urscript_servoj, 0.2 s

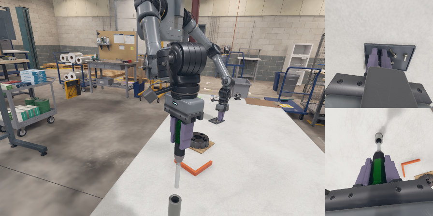R joints 24 24 50 72 -15 -106 -100, 397 -687 311, 0 0 -100, -86 51 0, 28. L joints 45 32 -98 64 -43 -19 84, 400 259 18, 0 0 -100, -53 -85 0, 9. Torso joints 637. Base. Camera 525 -1080 549, -40 85 -34, 90 43 4
servoj([0.4171, 0.4265, 0.8801, 1.2528, -0.2641, -1.8477, -1.7372]) # right
rq_move(178) # right
servoj([0.7932, 0.5672, -1.7142, 1.1181, -0.7568, -0.3282, 1.4669]) # left
rq_move(230) # left
set_torso([0.637])
set_base([0.000, 0.000, 0.0000])

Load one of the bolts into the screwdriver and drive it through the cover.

servoj([0.4180, 0.4279, 0.8788, 1.2531, -0.2640, -1.8491, -1.7368]) # right
rq_move(254) # right
servoj([0.7886, 0.5587, -1.7152, 1.1013, -0.7495, -0.3236, 1.4603]) # left
rq_move(229) # left
